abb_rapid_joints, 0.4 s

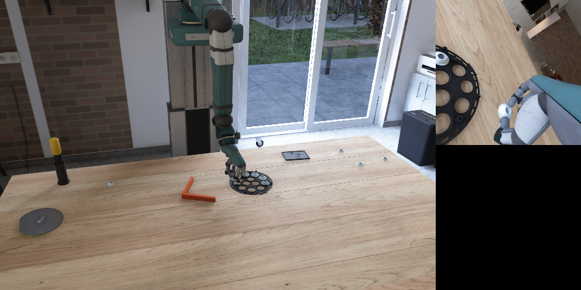R joints -5 94 86 -40 -21, 550 44 65, 9 -21 -97, 93 37 1, 13, tips 17 27 107, 18 66 107, 7 45 62. Torso joints 961. Base. Camera 1682 -269 803, -87 20 -45, 22 97 -1
MoveAbsJ [-4.9,94.0,86.4,-40.4,-20.8], vmax, fine, tool0;
g_MoveTo 13.4;
Set_thumb [17.0,27.4,106.8];
Set_index [17.7,66.4,107.4];
Set_middle [6.6,45.0,62.4];
Set_torso [961.4];
Set_base [0.0,0.0,0.0];

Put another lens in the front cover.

MoveAbsJ [-13.4,99.6,78.7,-38.6,-23.6], vmax, fine, tool0;
g_MoveTo 0.0;
Set_thumb [17.3,32.8,104.4];
Set_index [18.5,61.3,105.4];
Set_middle [6.6,45.0,62.8];
